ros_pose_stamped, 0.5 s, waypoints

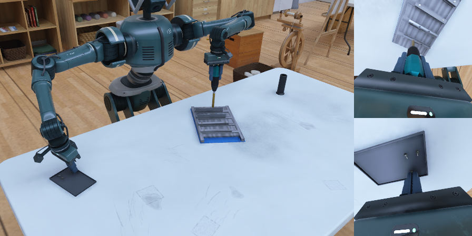R 363 -564 777, -6 25 -97, -97 -25 0, 2. L 335 180 957, 1 0 -100, -34 -94 0, 33. Base. Camera 1356 -873 1575, -67 54 -50, 62 79 3
right_pose: {position: {x: 0.3633, y: -0.5637, z: 0.7771}, orientation: {x: -0.783, y: 0.608, z: 0.101, w: 0.081}}
right_gripper: {position: 0.0019}
left_pose: {position: {x: 0.3350, y: 0.1803, z: 0.9568}, orientation: {x: -0.985, y: 0.175, z: -0.005, w: 0.000}}
left_gripper: {position: 0.0335}
base: {forward: 0.0000, left: 0.0000, turn_left: 0.000}

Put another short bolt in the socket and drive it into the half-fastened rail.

right_pose: {position: {x: 0.3635, y: -0.5635, z: 0.7756}, orientation: {x: -0.784, y: 0.607, z: 0.102, w: 0.081}}
right_gripper: {position: 0.0000}
left_pose: {position: {x: 0.3358, y: 0.1783, z: 0.9558}, orientation: {x: -0.984, y: 0.180, z: -0.002, w: -0.003}}
left_gripper: {position: 0.0003}
base: {forward: -0.0001, left: 0.0001, turn_left: 0.000}
